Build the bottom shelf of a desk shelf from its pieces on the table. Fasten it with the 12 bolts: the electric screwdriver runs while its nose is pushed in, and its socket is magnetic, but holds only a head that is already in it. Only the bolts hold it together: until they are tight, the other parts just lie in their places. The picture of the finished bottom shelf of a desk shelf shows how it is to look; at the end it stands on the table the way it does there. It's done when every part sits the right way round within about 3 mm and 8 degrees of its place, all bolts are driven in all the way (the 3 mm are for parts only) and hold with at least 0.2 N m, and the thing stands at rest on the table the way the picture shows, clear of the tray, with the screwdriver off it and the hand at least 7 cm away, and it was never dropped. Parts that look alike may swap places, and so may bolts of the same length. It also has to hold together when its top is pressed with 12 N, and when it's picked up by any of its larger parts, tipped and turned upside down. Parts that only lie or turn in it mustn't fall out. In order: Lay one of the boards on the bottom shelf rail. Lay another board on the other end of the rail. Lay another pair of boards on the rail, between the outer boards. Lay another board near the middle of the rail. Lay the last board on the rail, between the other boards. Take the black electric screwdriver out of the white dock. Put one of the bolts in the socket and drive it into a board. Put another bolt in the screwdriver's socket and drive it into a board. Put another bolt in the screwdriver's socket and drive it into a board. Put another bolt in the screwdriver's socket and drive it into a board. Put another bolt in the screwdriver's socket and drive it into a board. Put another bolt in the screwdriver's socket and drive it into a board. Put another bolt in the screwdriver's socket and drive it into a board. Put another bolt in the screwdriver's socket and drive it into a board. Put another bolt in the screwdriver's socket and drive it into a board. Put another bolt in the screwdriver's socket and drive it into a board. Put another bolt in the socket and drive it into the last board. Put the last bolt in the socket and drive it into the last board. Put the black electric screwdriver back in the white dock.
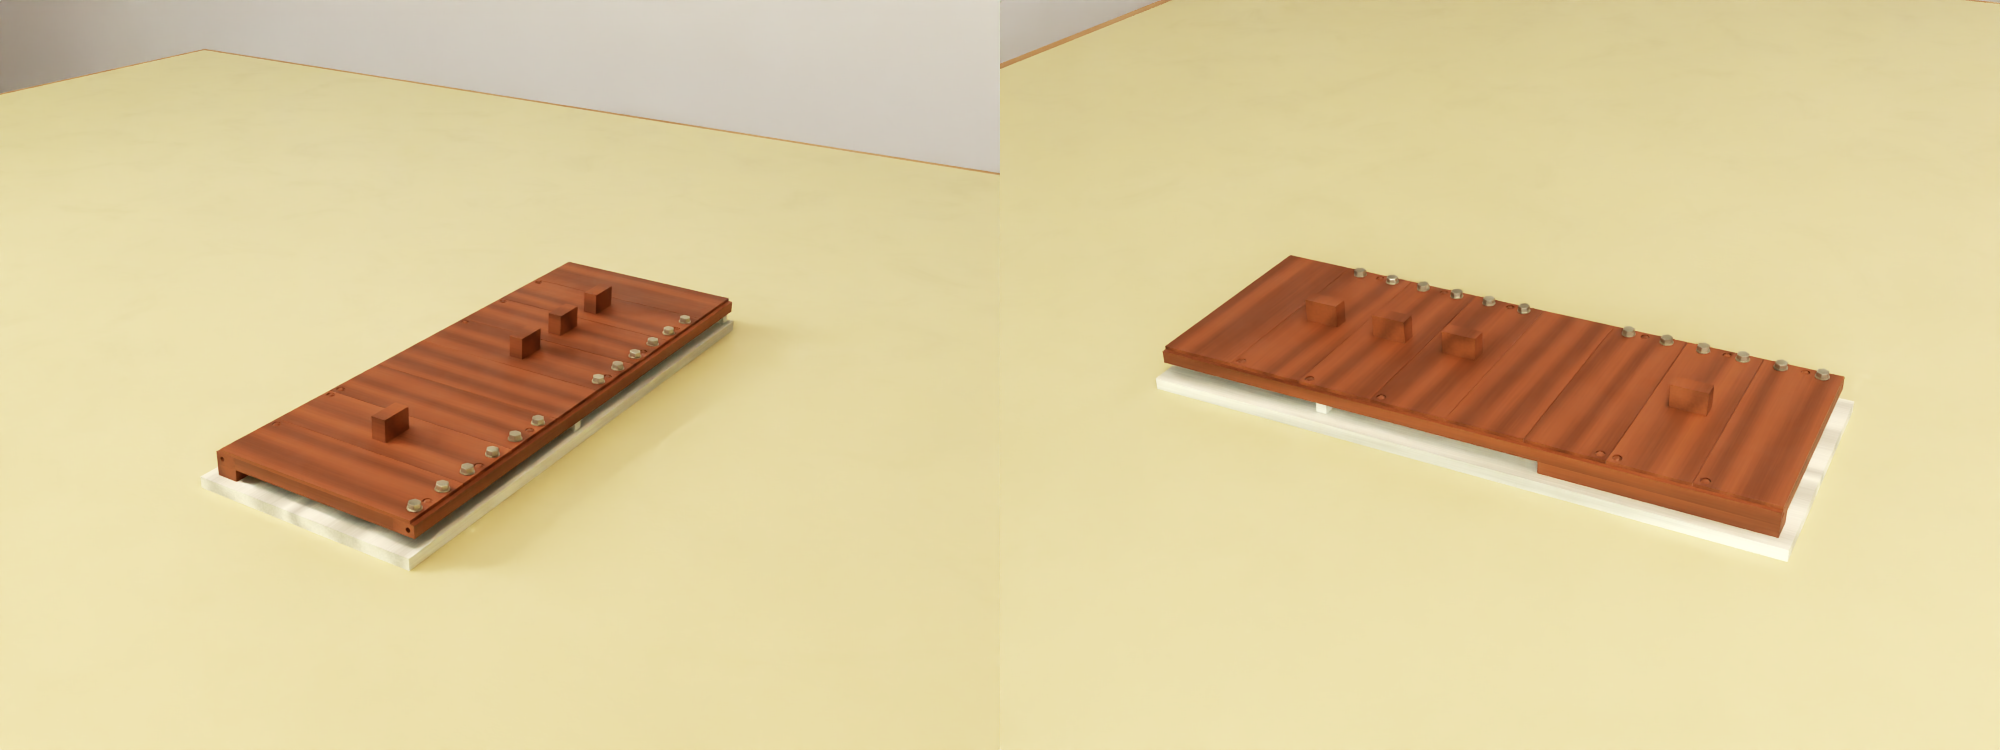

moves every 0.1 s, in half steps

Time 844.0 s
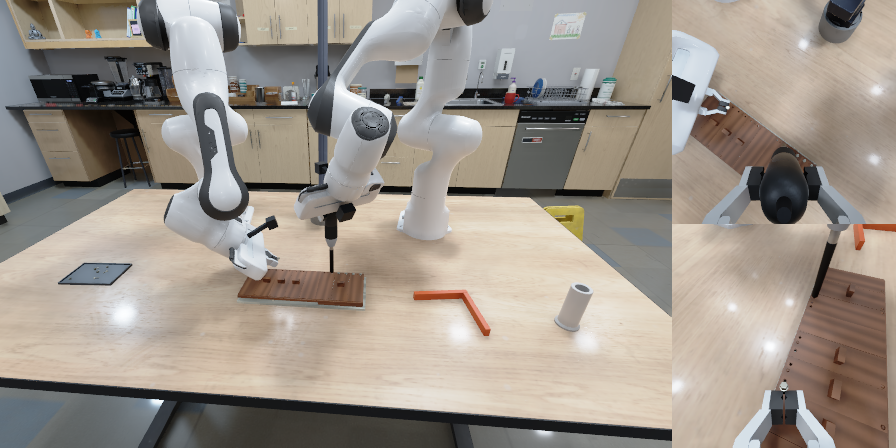C527 R457624425574564520526501403002e414484465 L494589422474585546587500550033e563473476

R514520505
R506518501
R500516498e513510491 L500506502
R498510498
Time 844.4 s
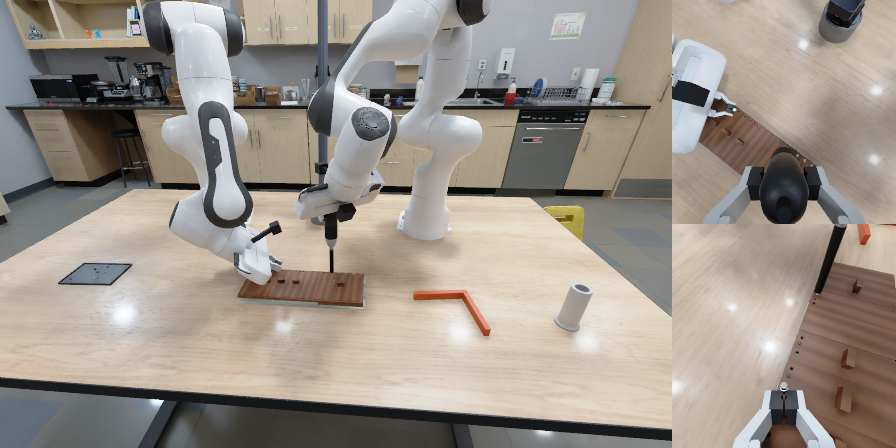C527 R459628425574564520526500403002e417487462 L494589422473585546587500550033e563473476

R500506500
R500504500 L500506502
R500506500
hold
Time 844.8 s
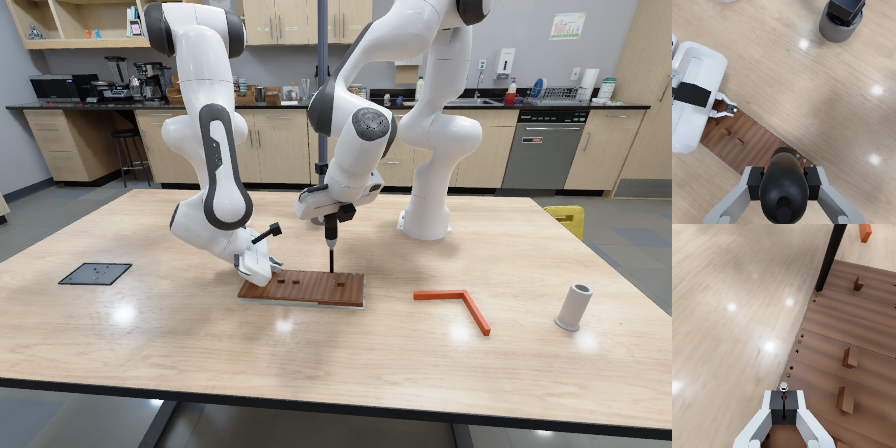C527 R459629425574564520526500403002e418488461 L494589422473585546587500550033e563473475

R500504500 L500504500
R500504500
L500506500
hold
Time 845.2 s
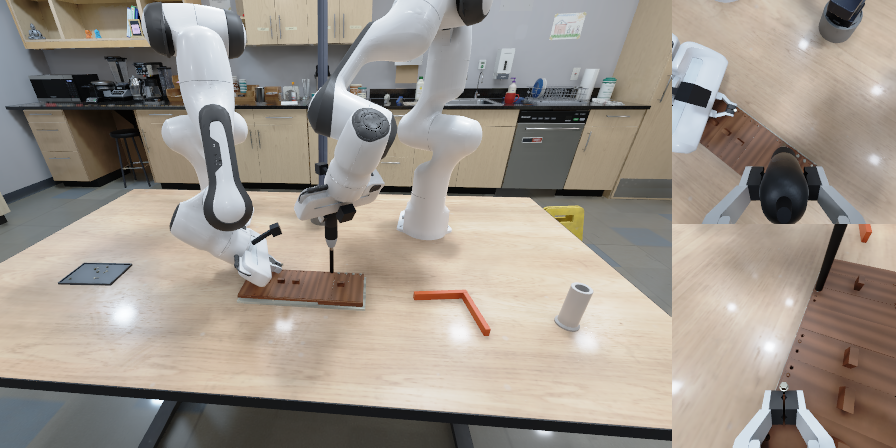C527 R459629425574564520526500403002e418488461 L494589422473585546587500550033e563473475

hold
L500504502
hold
hold
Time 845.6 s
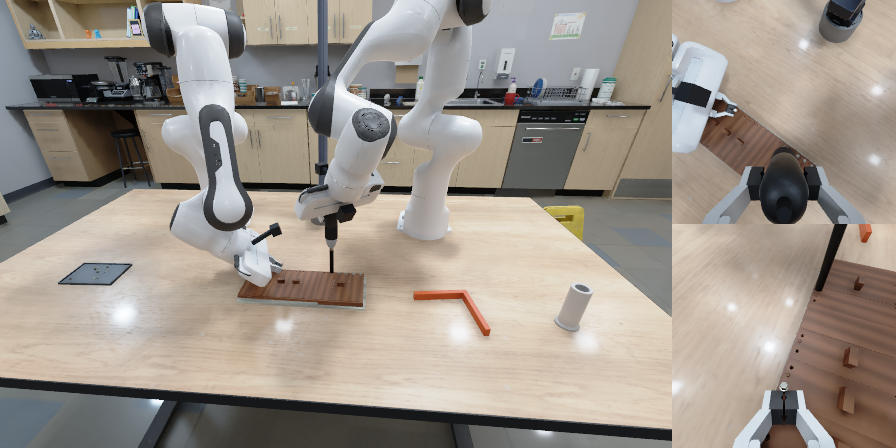C527 R459629425574564520526500403002e418488461 L494589422473585546587500550033e563473475

hold
hold
hold
hold
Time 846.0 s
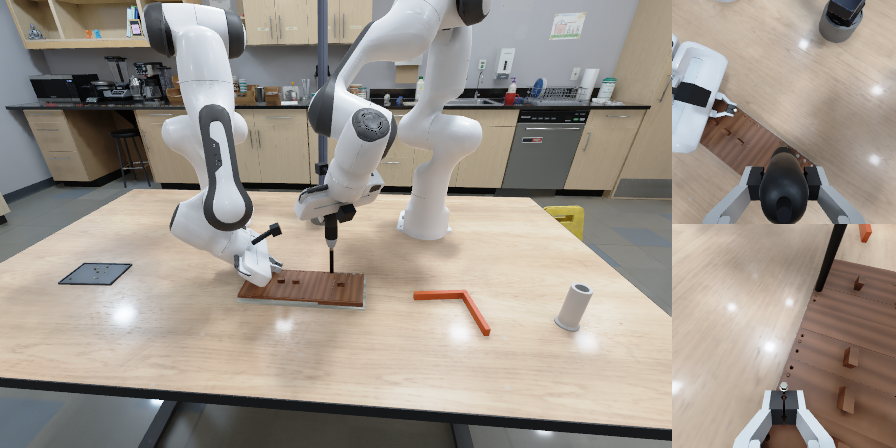C527 R459629425574564520526500403002e418488461 L494589422473585546587500550033e563473475

hold
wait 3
L500506500
hold
L500506500
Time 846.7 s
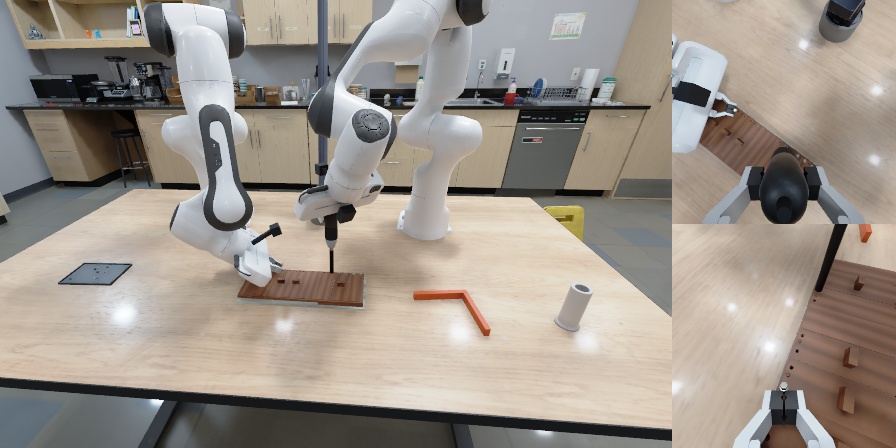C527 R459629425574564520526500403002e418488461 L494589422473585546587500550033e563473475

L500506500
hold
hold
L498506502
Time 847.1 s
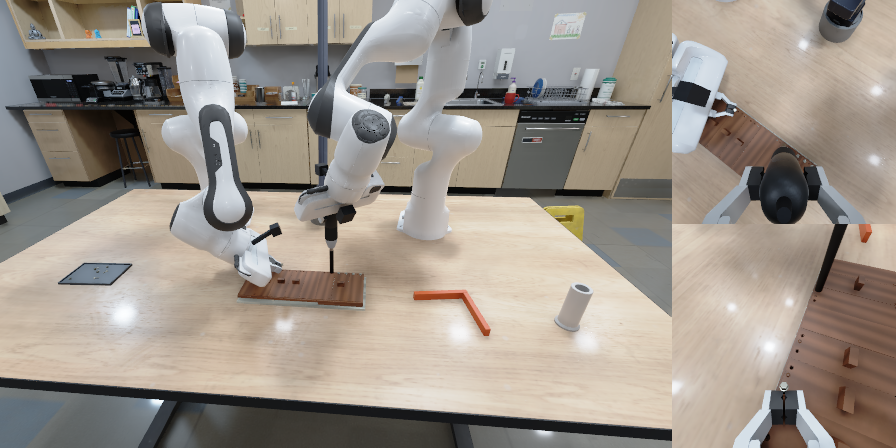C527 R459629425574564520526500403002e418488461 L494590422473584547587500550033e563473475

hold
L498508502
hold
hold
